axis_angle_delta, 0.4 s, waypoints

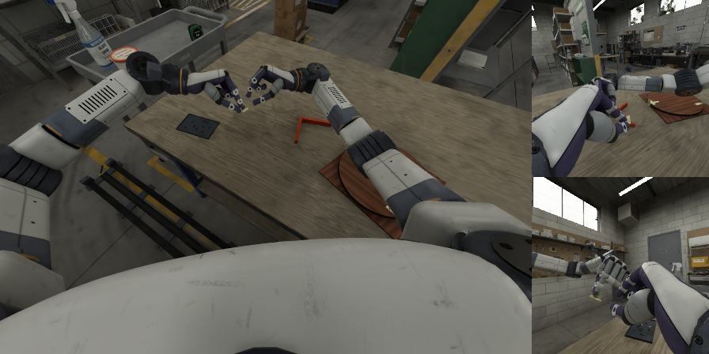R 587 -32 188, -52 76 -39, 35 61 71, 4, tips 15 33 124, 16 61 126, 6 43 74, -10 40 66, -21 39 59. L 540 13 197, -36 -61 -71, -52 76 -39, 0, tips 15 -41 124, 16 -52 126, 6 -45 63, -10 -42 56, -22 -41 51. Base. Camera 116 -8 531, 49 -6 -87, -13 -99 0

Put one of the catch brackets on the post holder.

right position: 0.0 0.0 0.0; thumb: 0.0 -0.1 0.0; index: 0.0 0.0 0.0; middle: 0.0 0.0 0.0; ring: 0.0 0.0 0.0; little: 0.0 0.0 0.0
left position: 0.0 0.0 0.0; thumb: 0.2 -0.8 -0.3; index: 0.1 0.8 -0.3; middle: 0.0 0.0 0.0; ring: 0.0 0.0 0.0; little: 0.0 0.0 0.0
base: 1.6 1.9 -3.4
